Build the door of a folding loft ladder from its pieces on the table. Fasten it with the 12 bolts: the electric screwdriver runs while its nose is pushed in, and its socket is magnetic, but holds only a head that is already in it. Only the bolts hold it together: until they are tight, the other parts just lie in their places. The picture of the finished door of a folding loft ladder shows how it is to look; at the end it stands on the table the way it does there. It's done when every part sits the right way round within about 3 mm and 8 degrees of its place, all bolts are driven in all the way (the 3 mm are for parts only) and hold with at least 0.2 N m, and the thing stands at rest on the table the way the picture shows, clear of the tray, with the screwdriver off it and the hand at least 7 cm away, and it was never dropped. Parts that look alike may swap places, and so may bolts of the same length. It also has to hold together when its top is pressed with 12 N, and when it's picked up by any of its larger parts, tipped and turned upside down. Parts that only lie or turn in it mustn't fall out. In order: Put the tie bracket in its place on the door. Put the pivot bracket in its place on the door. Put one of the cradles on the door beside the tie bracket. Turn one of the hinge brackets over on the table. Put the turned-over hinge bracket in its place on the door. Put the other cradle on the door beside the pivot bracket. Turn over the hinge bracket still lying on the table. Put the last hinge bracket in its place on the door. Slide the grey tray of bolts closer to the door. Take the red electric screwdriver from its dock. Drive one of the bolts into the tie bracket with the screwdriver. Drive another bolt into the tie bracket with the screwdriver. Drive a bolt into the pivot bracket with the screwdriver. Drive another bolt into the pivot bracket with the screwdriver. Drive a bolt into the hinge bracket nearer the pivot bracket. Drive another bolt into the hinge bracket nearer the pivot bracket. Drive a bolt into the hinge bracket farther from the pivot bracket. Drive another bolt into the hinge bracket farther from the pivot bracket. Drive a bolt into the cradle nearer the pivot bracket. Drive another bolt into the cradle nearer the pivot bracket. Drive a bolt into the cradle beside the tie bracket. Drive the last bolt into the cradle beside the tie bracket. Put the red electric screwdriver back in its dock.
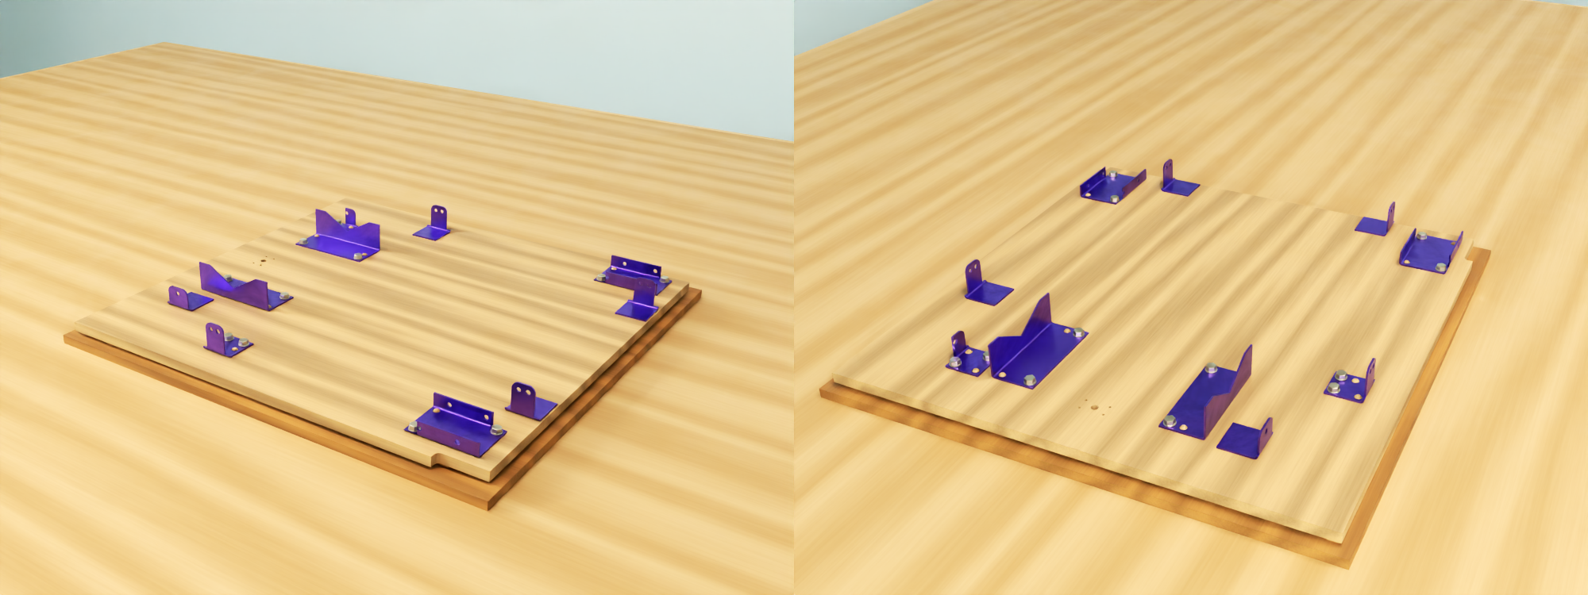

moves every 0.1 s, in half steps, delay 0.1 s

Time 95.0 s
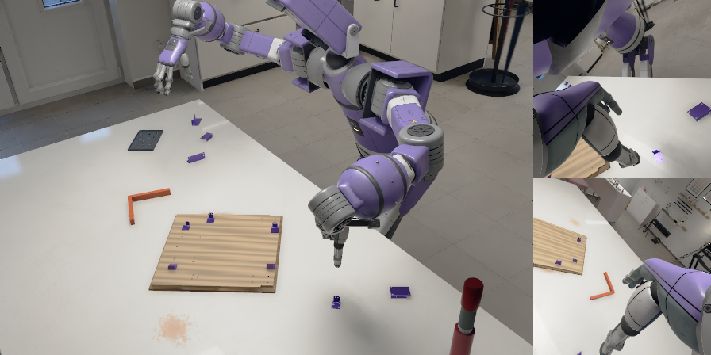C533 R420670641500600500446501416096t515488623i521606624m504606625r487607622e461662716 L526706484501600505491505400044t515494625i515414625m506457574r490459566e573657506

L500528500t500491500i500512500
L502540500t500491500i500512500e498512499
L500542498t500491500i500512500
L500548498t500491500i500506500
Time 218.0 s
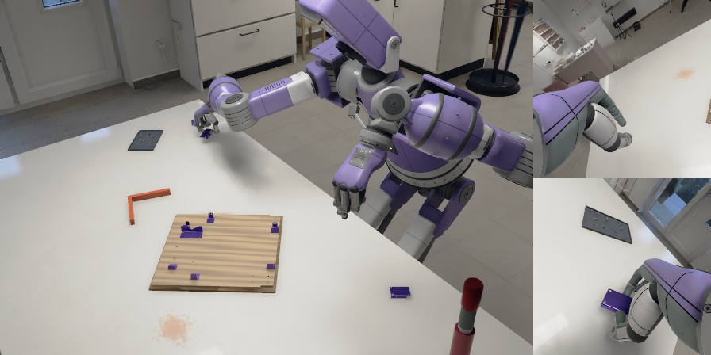C533 R430743693513599496419513557015t517525606i517567608m506544566r490542559e467684617 L530669471500600500567500574005t515468624i515438625m507456574r490459566e616650479

R507486449549520447500
R507490451552520449500
R509496449554518450500
R510500453555516454500e546584494
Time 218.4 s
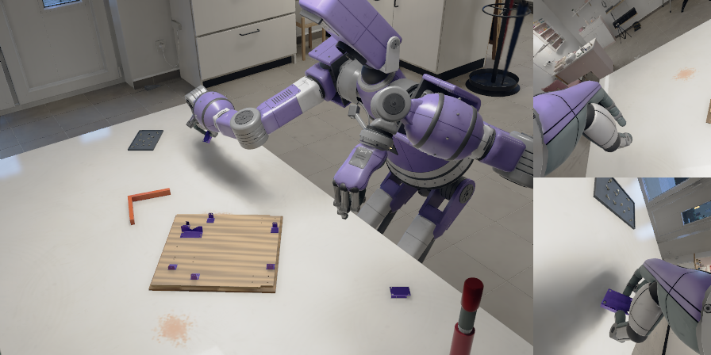C533 R434739684549584524434517574015t517525606i517567608m506544566r490542559e475690601 L530669471500600500567500574005t515468624i515438625m507456574r490459566e616650479

R509504451558514456500e543592519
R510510453554512459500
R506516464542508468500
R503520477528506477500
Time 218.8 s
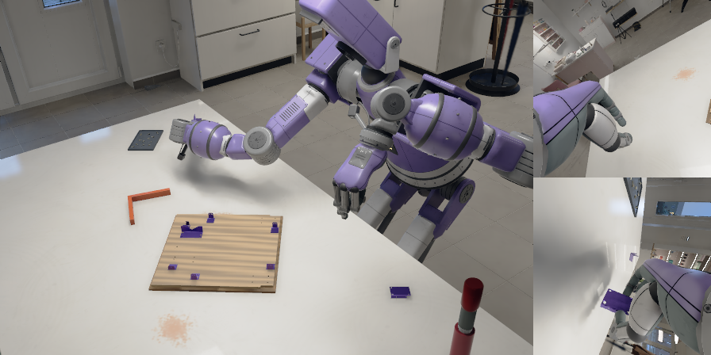C533 R436739675572552546445503583015t517525606i517567608m506544566r490542559e483705602 L530669471500600500567500574005t515468624i515438625m507456574r490459566e616650479

R497520486
R491516490503502495500
R486510491
R484508491498500500500
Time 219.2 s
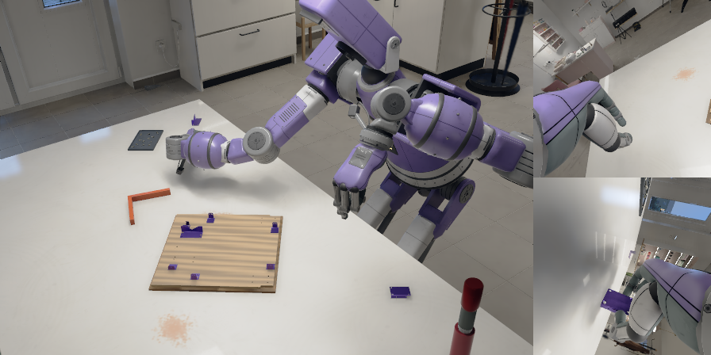C533 R436742672577541549447500585015t517525606i517567608m506544566r490542559e482708607 L530669471500600500567500574005t515468624i515438625m507456574r490459566e616650479

R483506490495500505500
R483508490494500508500
R484510491493500512500
R488510493491500514500
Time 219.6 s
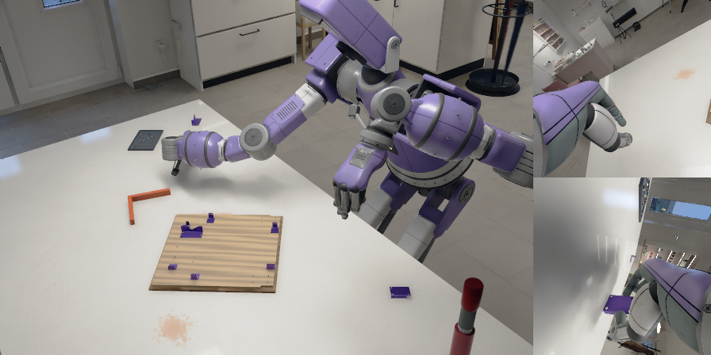C533 R432743670575546547447500585015t517525606i517567608m506544566r490542559e480705609 L530669471500600500567500574005t515468624i515438625m507456574r490459566e616650479

R490508494491500512500
R493506497494500510500
hold
Ri501497499
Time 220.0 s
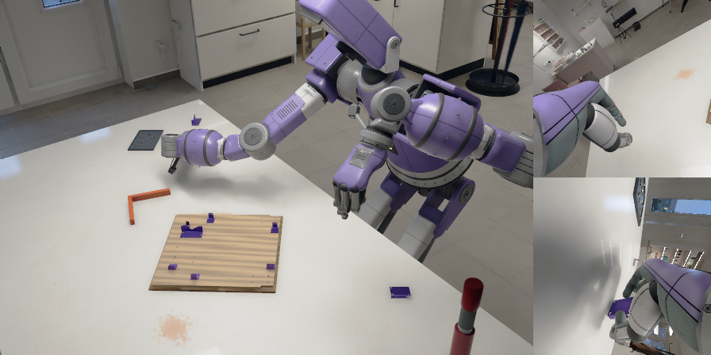C533 R430745669571554545447500585015t517525607i517566608m506544566r490542559e480705608 L530669471500600500567500574005t515468624i515438625m507456574r490459566e616650479

R500502500t500501500i500499500
Rt500499500i500501500
Rt500498500i500502500
Rt500497500i500503500
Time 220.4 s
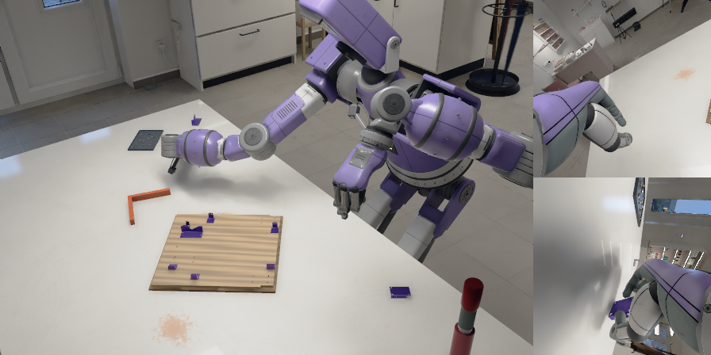C533 R430745669571554545447500585016t517525607i517567608m506544566r490542559e480705608 L530669471500600500567500574005t515468624i515438625m507456574r490459566e616650479

Rt499496500i499504500
Rt499495500i499507499m500500502r500499502
Rt499497500m500499505r500499504
Rt500499500i500503500m500500506r500499505
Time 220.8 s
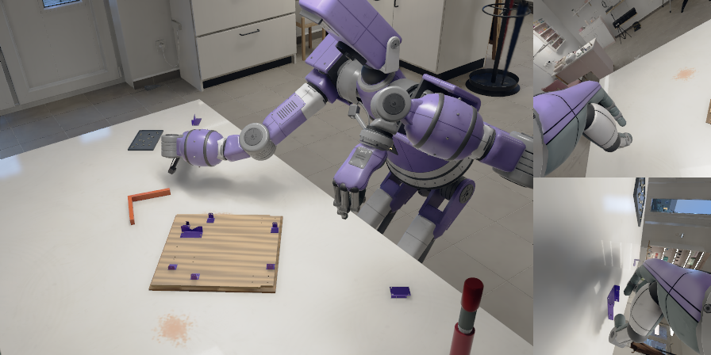C533 R430745669571554545447500585024t516519607i517573608m506544567r490541560e480705608 L530669471500600500567500574005t515468624i515438625m507456574r490459566e616650479

Rm500500505r500499504
Rm500500503r500499503
Rm500500502
hold
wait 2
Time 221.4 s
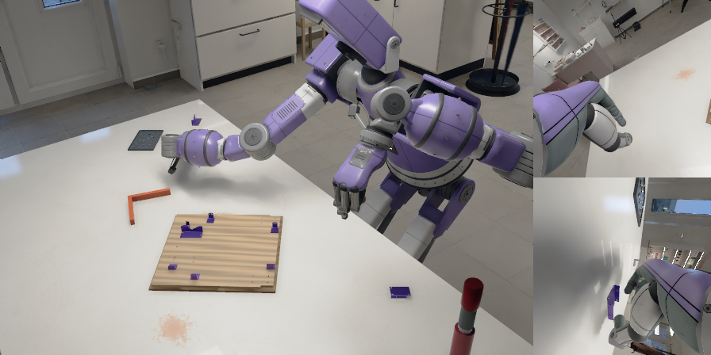C533 R430745669571554545447500585025t516519607i517574608m506544574r490540566e480705608 L530669471500600500567500574005t515468624i515438625m507456574r490459566e616650479

hold
R500498500
R502494500498500500500
R502486500497500503500
R502476501494500510500
R500468502488500519500
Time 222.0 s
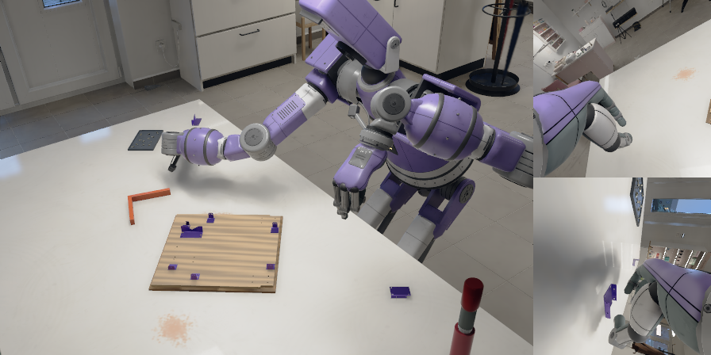C533 R430743669570556544447501585025t516519607i517574608m506544574r490540566e480704606 L530669471500600500567500574005t515468624i515438625m507456574r490459566e616650479

R503462503482500529500
R505462503479500536500e517500467
R507466503479500536500e518512481
R505472503481500531500e515516492
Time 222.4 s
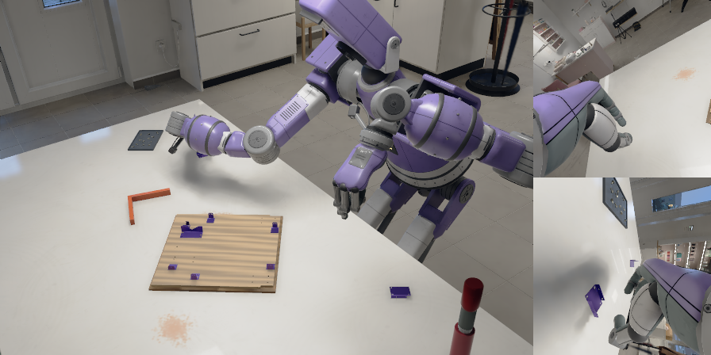C533 R430736669556575535447500585025t516519607i517574608m506544574r490540566e483703599 L530669471500600500567500574005t515468624i515438625m507456574r490459566e616650479

R502478501485500522500e510512500
R500488500491500512500
R500494500497500505500
hold
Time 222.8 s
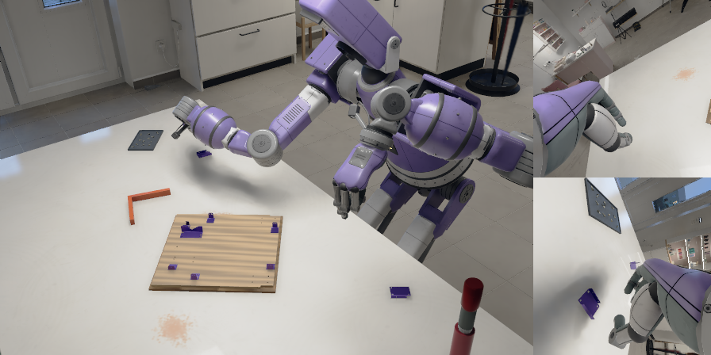C533 R430733669545585527446501584025t516519607i517574608m506544574r490540566e485705599 L530669471500600500567500574005t515468624i515438625m507456574r490459566e616650479

R500500500
hold
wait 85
B499498500
B496494500
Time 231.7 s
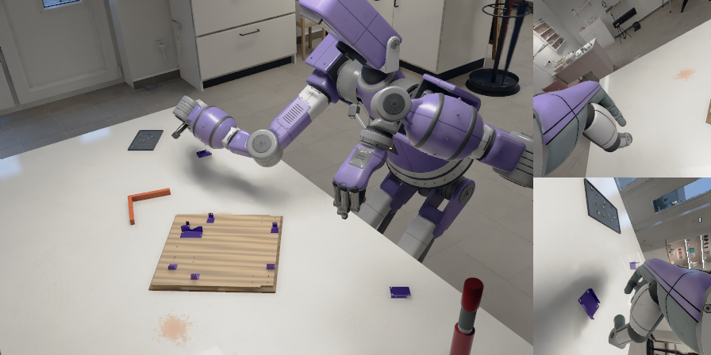C533 R430733669545585528446501584025t516519607i517574608m506544574r490540566e485705598 L530669471500600500567500574005t515468624i515438625m507456574r490459566e616650479

B491488500
B485481500
B481474500
B478470500
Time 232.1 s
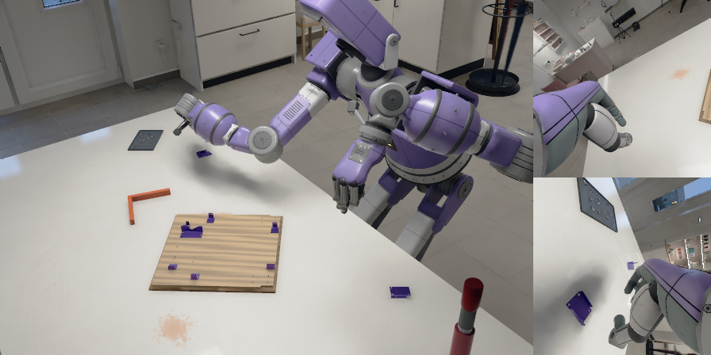C533 R431733676545585528446500584025t516519607i517574608m506544574r490540566e485705604 L531669478500600500567500574005t515468624i515438625m507456574r490459566e616650485

B475467500
B474465500
B473464500
B474465500
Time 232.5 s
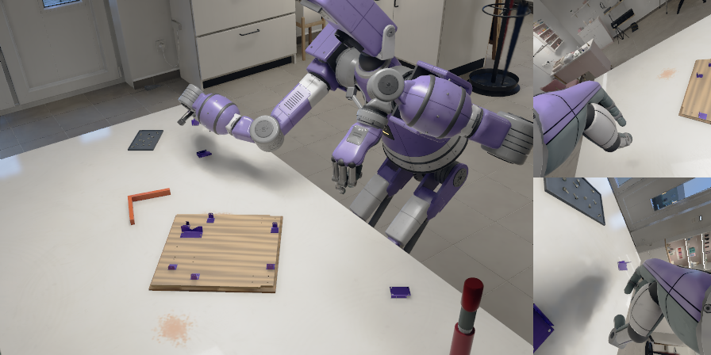C533 R432733694545585528446501584025t516519607i517574608m506544574r490540566e486705621 L532669496500600500567500574005t515468624i515438625m507456574r490459566e617650502

B476467500
B478470500
B481475500
B485480500
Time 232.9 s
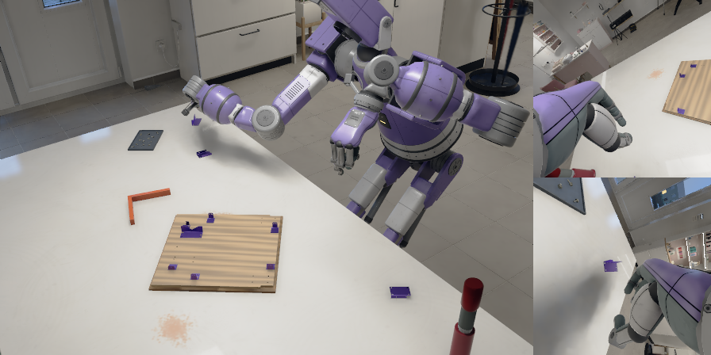C533 R433733711545585528446501584025t516519607i517574608m506544574r490540566e487705638 L533669513500600500567500574005t515468624i515438625m507456574r490459566e619650519

B491487500
B496493500
hold
hold
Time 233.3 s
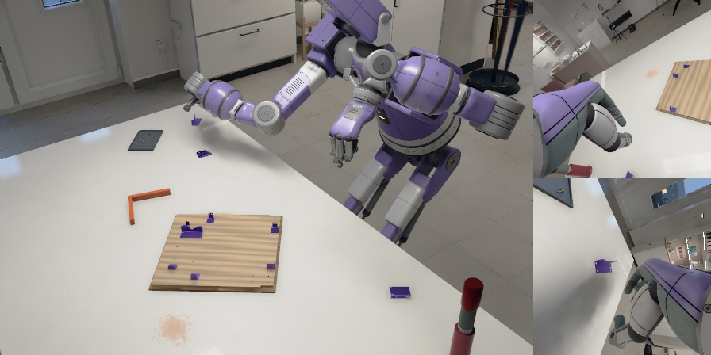C533 R433733717545585528446501584025t516519607i517574608m506544574r490540566e488705646 L533669519500600500567500574005t515468624i515438625m507456574r490459566e619650527

hold
hold
hold
hold
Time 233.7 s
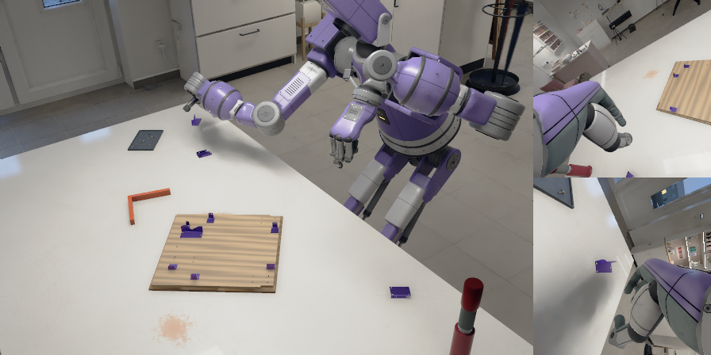C533 R433733716545585528446501584025t516519607i517574608m506544574r490540566e488705646 L533669519500600500567500574005t515468624i515438625m507456574r490459566e619650526

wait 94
R493494497499498502500
R476482495497494507500
R455464490495488515500e488490509
R433444485495480522500e483488516
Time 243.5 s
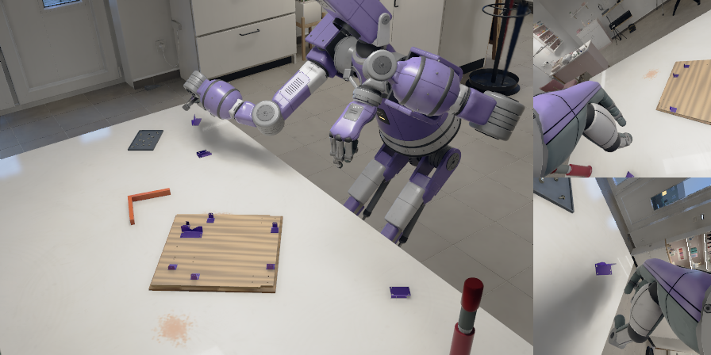C533 R431731716542586528445500583025t516519607i517574608m506544574r490540566e487704646 L533669519500600500567500574005t515468624i515438625m507456574r490459566e619650527

R415422477494472528500e476482520
R400398468493464532500e470474521
R395378456494458536500e469470526
R392356443498450537500e468464530
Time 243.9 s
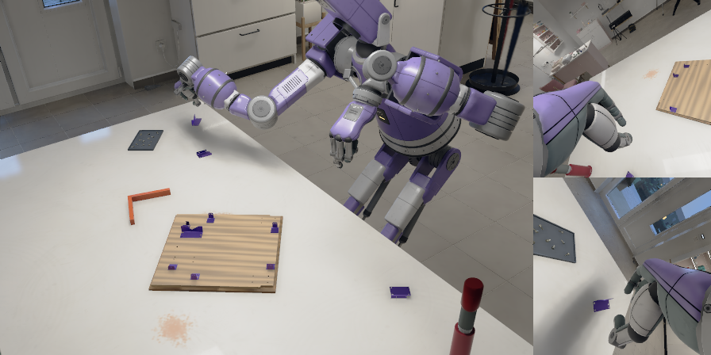C533 R413716711520593530431492572025t516519607i517574608m506544574r490540566e482700650 L533669519500600500567500574005t515468624i515438625m507456574r490459566e619650527

R397340429503442538500e466462532
R409332416509438539500e467460534
R424326403513434538500e468458538
R443334394518432533500e471456542
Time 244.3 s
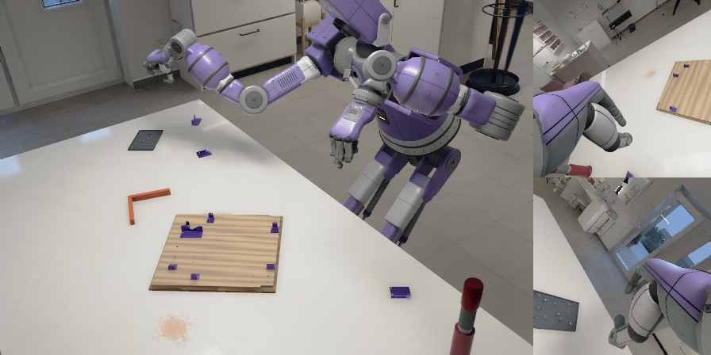C533 R390684697483593532413470540025t516519607i517574608m506544574r490540566e475692656 L533669519500600500567500574005t515468624i515438625m507456574r490459566e619650527

R461348386525430527500e473456543
R477370384530432522500e477458542
R492398387531436518500e481462541
R502420393532440513500e485466542
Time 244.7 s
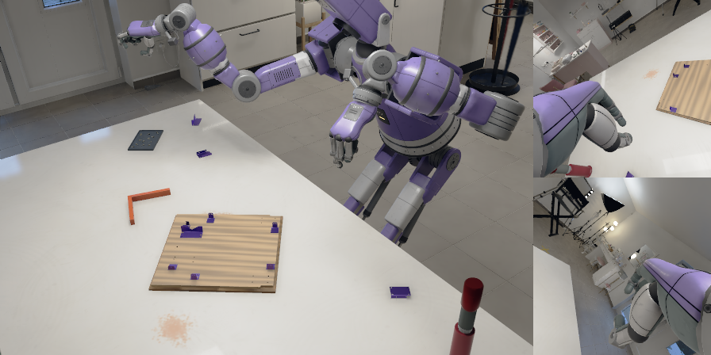C533 R380652674451581531413451491025t516519607i517574608m506544574r490540566e469683665 L533669519500600500567500574005t515468624i515438625m507456574r490459566e619650526

R509446406531446509500e489468540
R514466419530452505500e490472537
R515482431527458502500e492476535
R514494447522466499500e495480530
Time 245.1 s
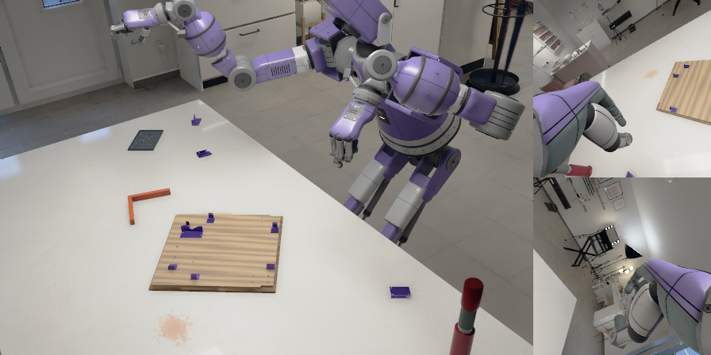C533 R381639654434571527429453448025t516519607i517574608m506544574r490540566e466675673 L533669519499600500567500574005t515468624i515438625m507456574r490459566e619650527

R511498460518472498500e497482523
R508502473512480497500
R504504483506488499500e498494511
R502502491
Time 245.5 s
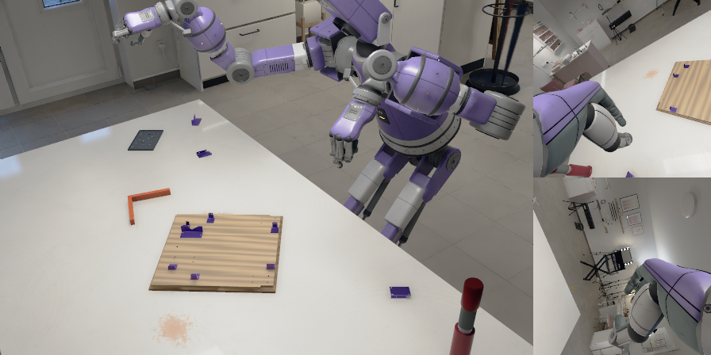C533 R383638645430568523440463429025t516519607i517574608m506544574r490540566e466672677 L533669519500600500567500574005t515468624i515438625m507456574r490459566e619650527

R502500500
hold
hold
hold
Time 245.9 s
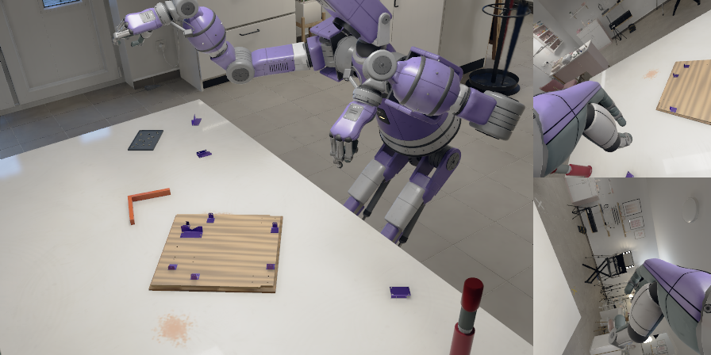C533 R384638644430568522442463427025t516519607i517574608m506544574r490540566e465672678 L533669519500600500567500574005t515468624i515438625m507456574r490459566e619650527

hold
R500502498504498499500
R502506491508494498500
R507512484511488495500e499492513
R511522477517480494500e499488523
R513530476522474491500e498486527
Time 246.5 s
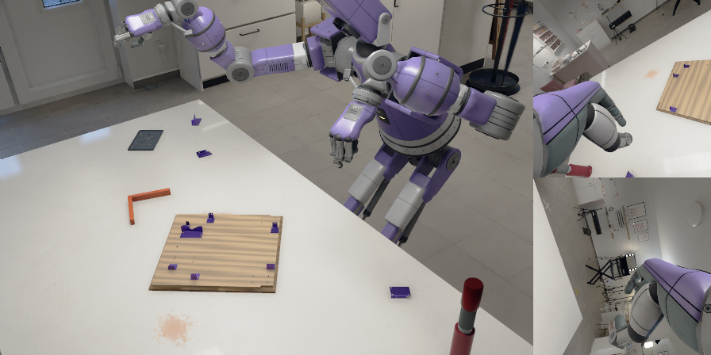C533 R384640642430568522445468423025t516519607i517574608m506544574r490540566e465671679 L533669519500600500567500574005t515468624i515438625m507456574r490459566e619650527

R516542474528470487500e499486531
R521560477533466484500e500484537
R525570484534462480500e502482543
R530582495533460474500e503482547
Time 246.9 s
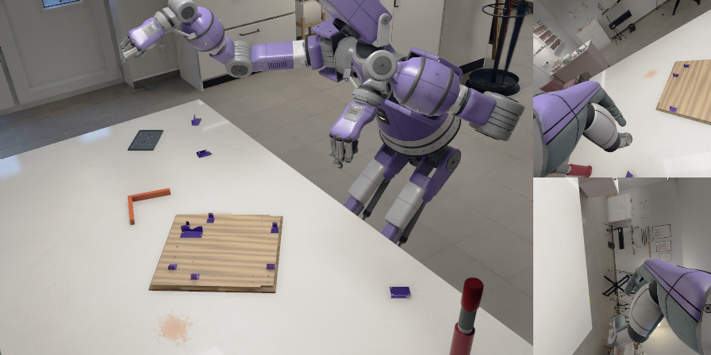C533 R388648637431569522461489409025t516519607i517574608m506544574r490540566e465668685 L533669519500600500567500574005t515468624i515438625m507456574r490459566e619650527

R535598508534458468500e505484548
R540600523531458464500e508480552
R544606537525460459500e511482555
R549608550521462456500e513486557
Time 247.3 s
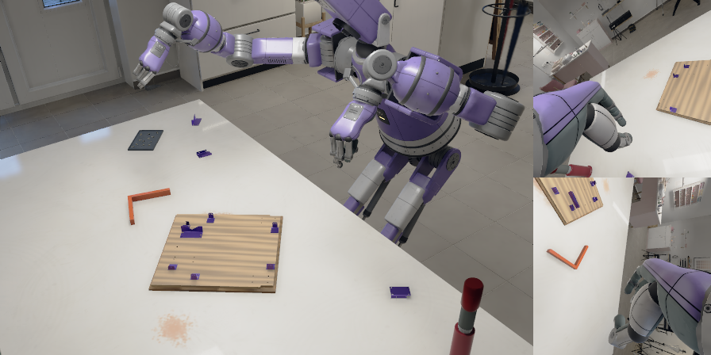C533 R395667638439577520489518402025t516519607i517574608m506544574r490540566e466664695 L533669519499600500567500574005t515468624i515438625m507456574r490459566e619650526

R555600559514464454500e515488554
R558592565506470454500e518490553
R558580565500476455500e520492549 Le502496500
R558570565494480456500e520492549
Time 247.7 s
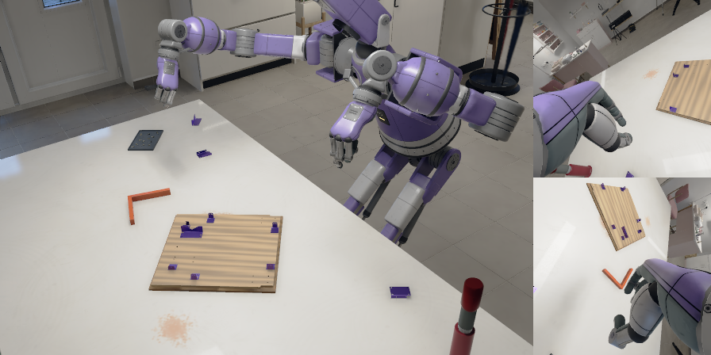C533 R407689649461590517521527406025t516519607i517574608m506544574r490540566e469662707 L533669519500600500567500574005t515468624i515438625m507456574r490459566e619650527

R553560562491484459500e518498543
R548544555488490464500e517498537
R542534548485492469500e516498533
R535526537486496475500 Le502492501
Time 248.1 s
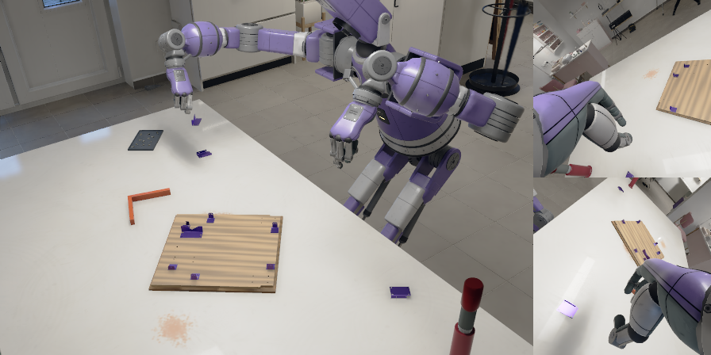C533 R419702662486599508538513408025t516519607i517574608m506544574r490540566e473661717 L533669519500600500567500574005t515468624i515438625m507456574r490459566e618651526

R527518529487498480500
R517510519491498488500
R509510512496500493500
hold
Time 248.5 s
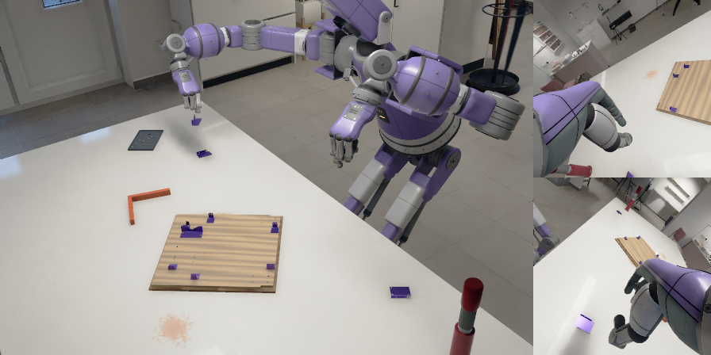C533 R425706668500600499541499409025t516519607i517574608m506544574r490540566e476661721 L533669519500600500567500574005t515468624i515438625m507456574r490459566e619650526

hold
hold
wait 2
R500504500
R500514500
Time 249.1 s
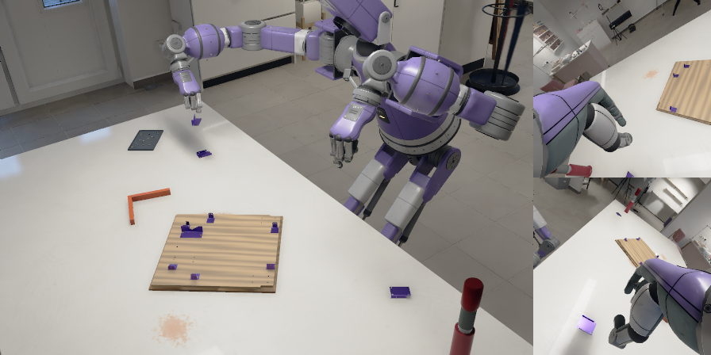C533 R426706668501600499541498409025t516519607i517574608m506544574r490540566e476661722 L533669519500600500567500574005t515468624i515438625m507456574r490459566e619650526

R500528500
R501550498
R500570498
R500586498
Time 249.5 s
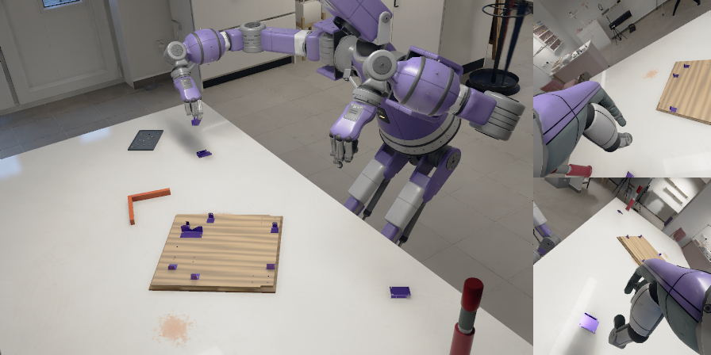C533 R426714668501600499541498409025t516519607i517574608m506544574r490540566e476663722 L533669519500600500567500574005t515468624i515438625m507456574r490459566e619650526

R498588500
R500580500
R500566502
R500546502e496510491
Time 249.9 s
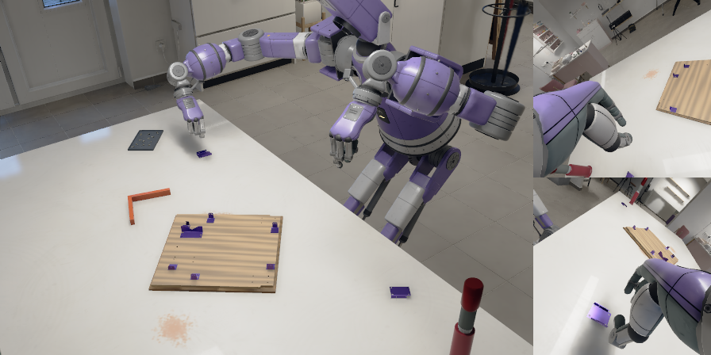C533 R426731668502600499541498409025t516519607i517574608m506544574r490540566e476669720 L533669519500600500567500574005t515468624i515438625m507456574r490459566e619650526

R499530502
hold
hold
hold
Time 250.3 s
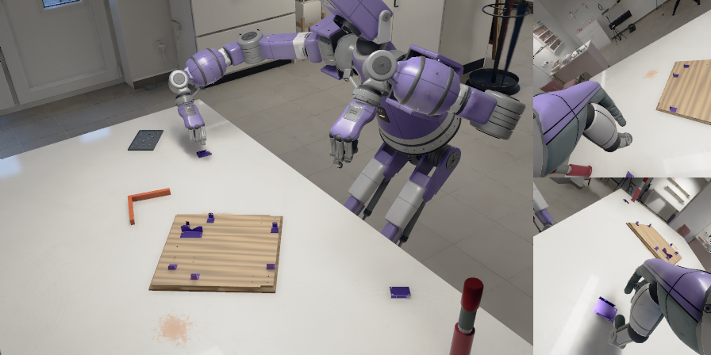C533 R425737668501600499541498409025t516519607i517574608m506544574r490540566e475671718 L533669519500600500567500574005t515468624i515438625m507456574r490459566e619649527

hold
hold
R500500500
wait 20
R502506500
R501514498
R503526495498498499500
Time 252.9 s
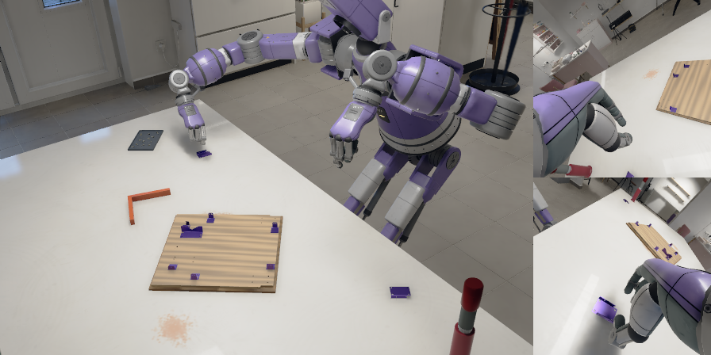C533 R426737668501600499541498409025t516519607i517574608m506544574r490540566e475671719 L533669519500600500567500574005t515468624i515438625m507456574r490459566e619649526

R503534495
R503542495
R503542495
R503536497
